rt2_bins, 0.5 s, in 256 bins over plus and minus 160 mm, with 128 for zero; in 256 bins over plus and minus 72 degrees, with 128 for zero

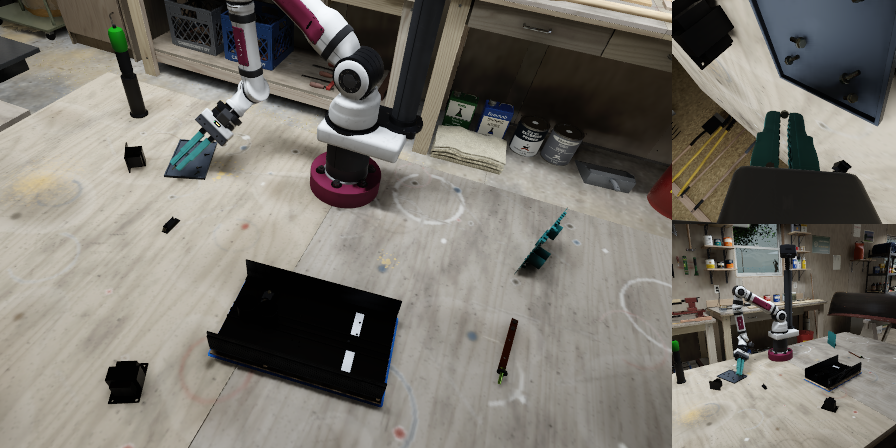R 154 -358 805, 72 -44 -53, 5 80 -60, 6. Camera 760 214 1432, -67 -20 -72, -36 93 8

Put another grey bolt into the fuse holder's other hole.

0 151 146 130 97 164 180 255
